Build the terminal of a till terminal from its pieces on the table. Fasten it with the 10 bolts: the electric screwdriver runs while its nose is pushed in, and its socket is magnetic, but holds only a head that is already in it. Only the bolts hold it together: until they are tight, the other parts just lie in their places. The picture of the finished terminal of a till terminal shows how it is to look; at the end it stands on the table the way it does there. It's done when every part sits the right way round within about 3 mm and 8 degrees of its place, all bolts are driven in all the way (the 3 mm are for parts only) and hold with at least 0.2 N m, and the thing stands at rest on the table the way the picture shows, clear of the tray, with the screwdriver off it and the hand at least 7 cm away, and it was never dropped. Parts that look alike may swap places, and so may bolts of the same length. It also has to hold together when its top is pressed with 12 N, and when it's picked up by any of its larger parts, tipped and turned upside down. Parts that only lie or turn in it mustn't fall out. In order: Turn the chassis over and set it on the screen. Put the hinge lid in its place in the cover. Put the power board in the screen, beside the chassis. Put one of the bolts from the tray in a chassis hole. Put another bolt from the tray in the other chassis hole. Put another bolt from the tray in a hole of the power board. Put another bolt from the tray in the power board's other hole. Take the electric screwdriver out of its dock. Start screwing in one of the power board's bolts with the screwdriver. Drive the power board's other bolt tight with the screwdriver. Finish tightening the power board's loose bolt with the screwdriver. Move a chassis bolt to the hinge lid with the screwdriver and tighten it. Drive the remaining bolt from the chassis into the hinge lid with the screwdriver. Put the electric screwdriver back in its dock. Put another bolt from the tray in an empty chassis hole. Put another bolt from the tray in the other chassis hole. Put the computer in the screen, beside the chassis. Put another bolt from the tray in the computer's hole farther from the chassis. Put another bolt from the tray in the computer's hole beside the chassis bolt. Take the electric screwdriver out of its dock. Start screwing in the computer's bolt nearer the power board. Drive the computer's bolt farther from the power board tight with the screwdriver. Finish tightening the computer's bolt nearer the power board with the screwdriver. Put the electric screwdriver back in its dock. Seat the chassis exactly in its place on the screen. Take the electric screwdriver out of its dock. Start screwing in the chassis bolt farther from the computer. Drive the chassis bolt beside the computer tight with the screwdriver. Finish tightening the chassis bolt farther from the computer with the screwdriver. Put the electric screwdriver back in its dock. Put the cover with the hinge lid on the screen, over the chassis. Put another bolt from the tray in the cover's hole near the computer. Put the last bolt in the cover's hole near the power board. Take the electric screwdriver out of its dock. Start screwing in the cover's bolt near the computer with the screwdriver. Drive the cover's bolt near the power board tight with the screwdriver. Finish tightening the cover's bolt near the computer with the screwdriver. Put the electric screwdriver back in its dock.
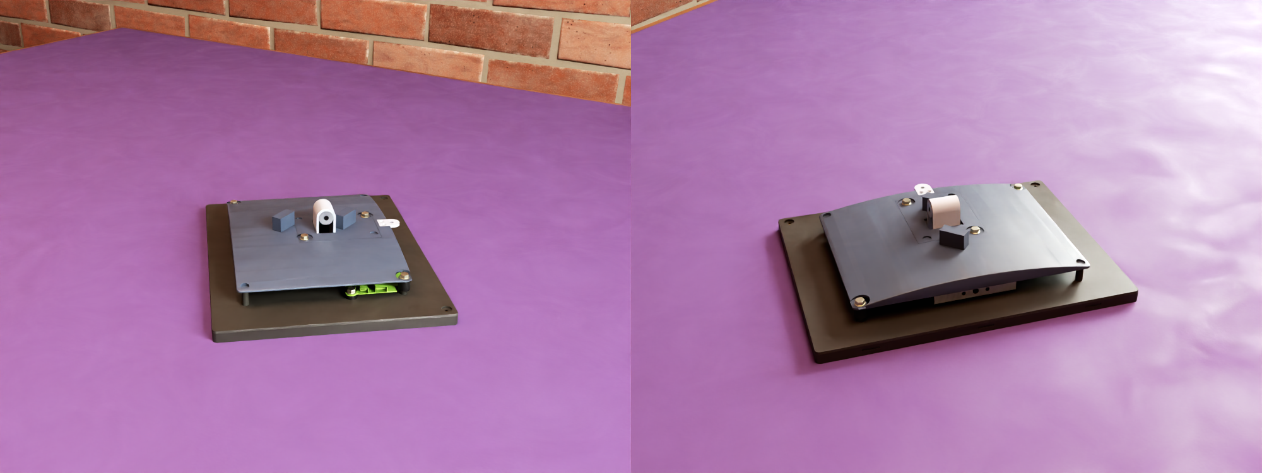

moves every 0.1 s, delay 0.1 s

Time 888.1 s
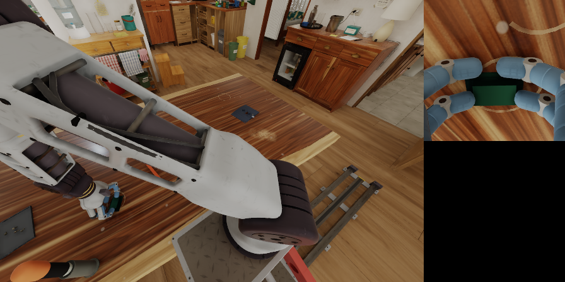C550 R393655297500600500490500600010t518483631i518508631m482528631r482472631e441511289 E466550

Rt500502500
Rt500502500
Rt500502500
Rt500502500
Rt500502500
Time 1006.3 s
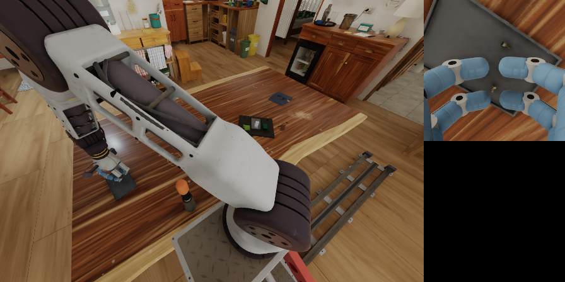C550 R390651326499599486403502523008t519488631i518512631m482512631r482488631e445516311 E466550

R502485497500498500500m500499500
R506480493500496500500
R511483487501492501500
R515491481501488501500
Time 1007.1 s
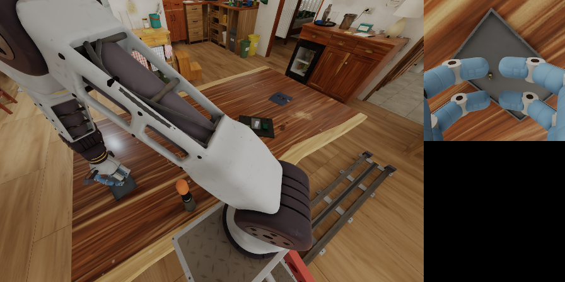C550 R397647317500599488400500505008t519488631i518512631m482512630r482488631e448508305 E466550

R502512500
hold
R500501501
hold
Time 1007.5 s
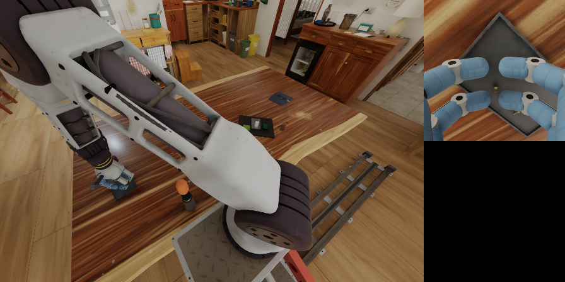C550 R398652317499599488400500504008t519488631i518512631m482512630r482488631e447510306 E466550

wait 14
R500500500500501500500
R499500501500503501500
R499499501501505501500
R499499500501505501500
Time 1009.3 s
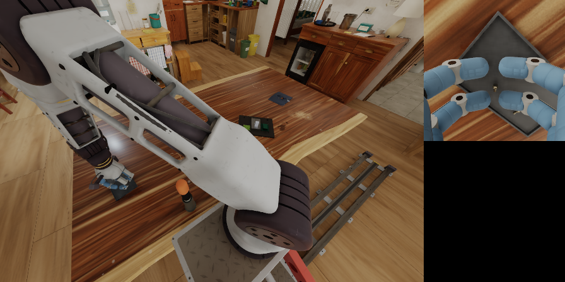C550 R398652317498599488400499507008t519488631i518512631m482512630r482488631e447510306 E466550

R500500499500503501500
R500500500
hold
hold
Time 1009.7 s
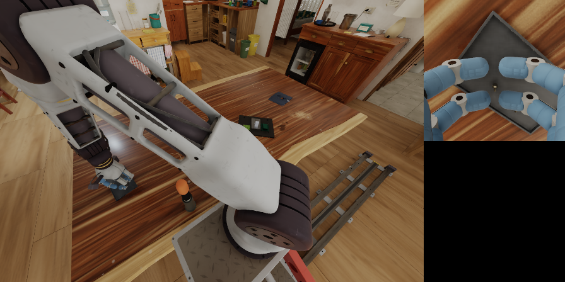C550 R397651317497599489401498511008t519488631i518512631m482512630r482488631e447510306 E466550

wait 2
R500502500
R500505501
R500508501
R500509501
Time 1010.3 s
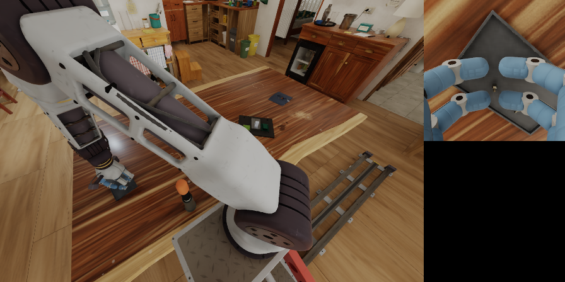C550 R397653317497599489401498511008t519488631i518512631m482512630r482488631e446511306 E466550

R499509500e500508501
R500508500
R500506499
R501501498
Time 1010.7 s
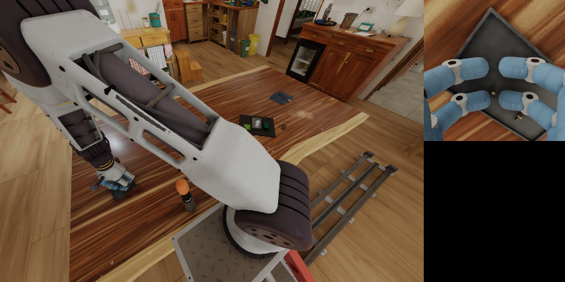C550 R398654316497599488401498511008t519488631i518512631m482512630r482488631e446511306 E466550

hold
hold
hold
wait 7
R500500501501499501500
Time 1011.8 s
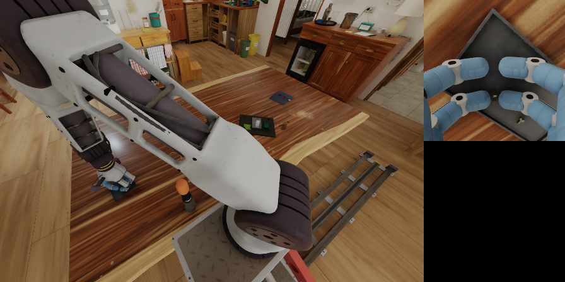C550 R398654316497599489401498511008t519488631i518512631m482512630r482488631e446511306 E466550

R500500501502498502500
hold
hold
hold
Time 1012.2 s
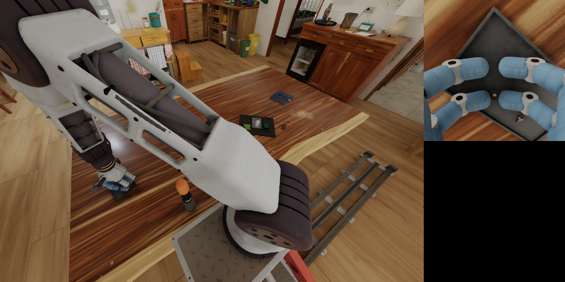C550 R398654316496599490400496509008t519488631i518512631m482512630r482488631e446511306 E466550

hold
hold
hold
R500501500
R500502500
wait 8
R500501500
R500502500
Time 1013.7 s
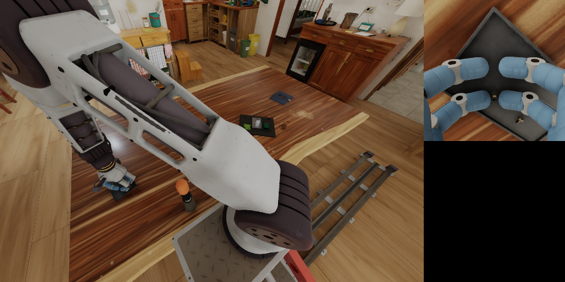C550 R398655316496599490400496509008t519488631i518512631m482512630r482488631e446511306 E466550

hold
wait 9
Rt500503500i500497500m500498500r500503500
Rt500505500i500495500m500495500r500505500
Rt500505500i500495500r500505500
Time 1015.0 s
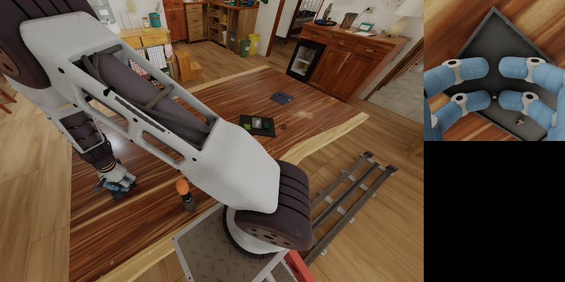C550 R398655316496599490400496509007t519488631i518512631m482511630r482488631e446511306 E466550

Rt500504500i500495500m500495500r500505500
Rt500500499i500499499m500499499r500502499
Rt500500498i500497498m500496497r500504497
hold
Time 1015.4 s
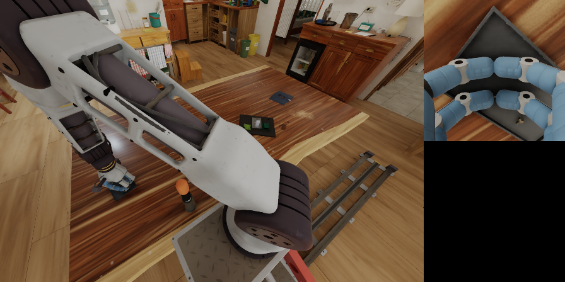C550 R398655317495599490400496509000t519493631i518507631m482509632r482491632e446511306 E466550

Rt500501499
hold
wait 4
R501498500
R501495499
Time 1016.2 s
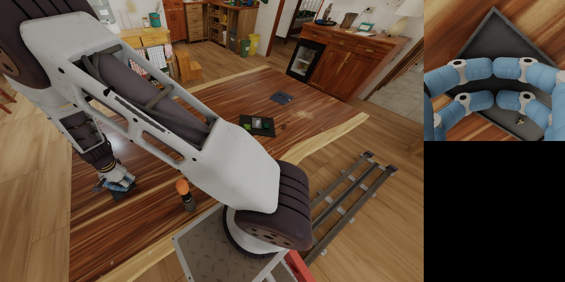C550 R398655316496599490400496509000t519492630i518506630m482509631r482491631e446511306 E466550

R500493500
R500494500
hold
R500499500
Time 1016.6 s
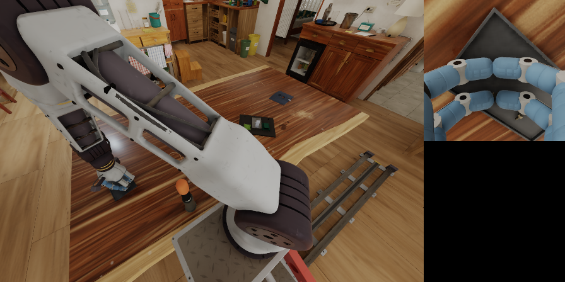C550 R398653316496599490400496509000t519492630i518506630m482509631r482491631e447510305 E466550

hold
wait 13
R499501500
R499503501
R500504500
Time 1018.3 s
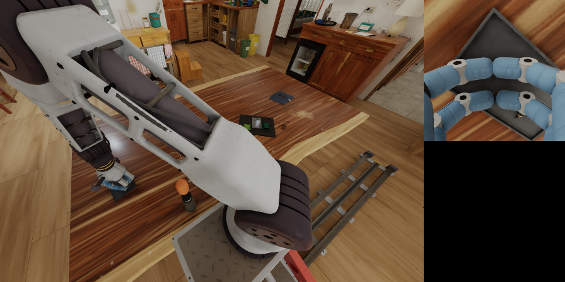C550 R398653317496599490400496509000t519492630i518506630m482509631r482491631e447510305 E466550

R501503500
hold
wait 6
R500501500
R500502500
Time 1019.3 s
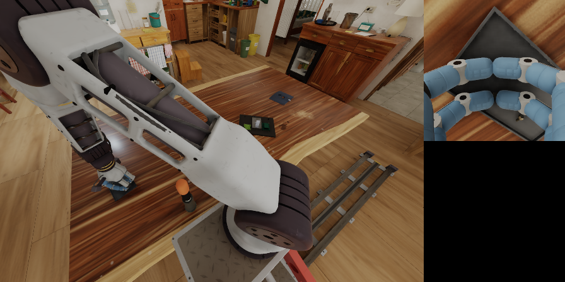C550 R398654317496599490400496509000t519492630i518506630m482509631r482491631e446510306 E466550

hold
hold
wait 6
R500501500
R500502500
